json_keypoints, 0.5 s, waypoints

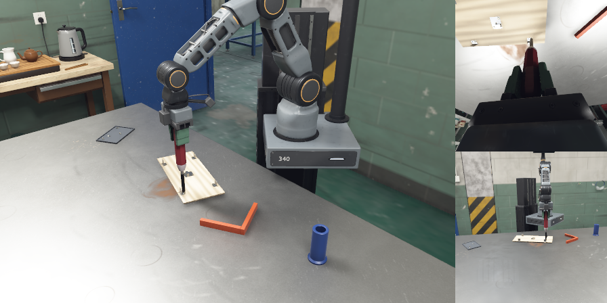R 288 -369 968, -2 3 -100, 83 55 0, 28. Base. Camera 1337 -185 1477, -88 -4 -47, -3 100 -2
{"arm": {"points": [290.8, -372.4, 1087.5, 268.3, -382.7, 967.6, 308.7, -355.9, 967.6]}, "base": [0.0, 0.0, 0.000]}

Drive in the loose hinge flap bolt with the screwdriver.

{"arm": {"points": [290.8, -371.1, 1082.8, 280.2, -373.6, 962.9, 296.8, -362.6, 962.9]}, "base": [-0.1, 0.0, 0.000]}
